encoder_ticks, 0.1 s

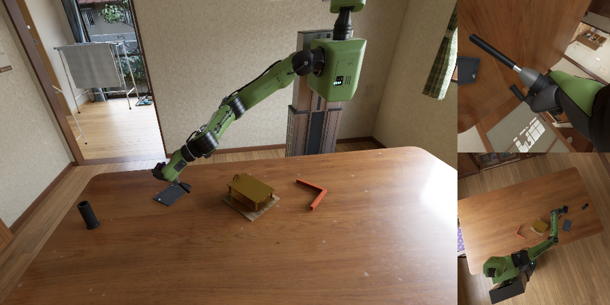R joints 11 62 68 -65 -30, 382 -786 964, -44 -87 -21, 83 -31 -47, 0, tips 35 63 103, 20 37 69, 6 36 68, -9 32 63. Torso joints 690. Base. Camera 1108 -551 1440, -86 4 -51, 8 99 -6
2169,2756,2821,1311,1705,0,35,63,103,20,37,69,6,36,68,-9,32,63,690,0,0,2048

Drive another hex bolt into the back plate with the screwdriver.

2186,2722,2810,1376,1610,0,34,66,102,21,46,56,6,47,59,-10,43,52,690,0,0,2048
